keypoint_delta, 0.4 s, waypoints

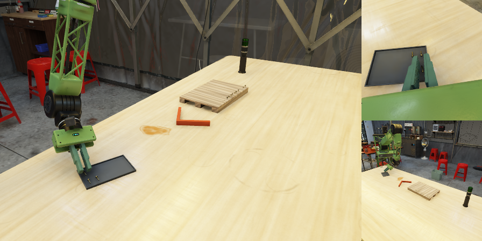R -266 483 622, 44 55 -71, -78 -16 -60, 12. Base. Camera 506, 0 45 89, 100 0 0

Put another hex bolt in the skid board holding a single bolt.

R516504481500499500500499500 B500500500
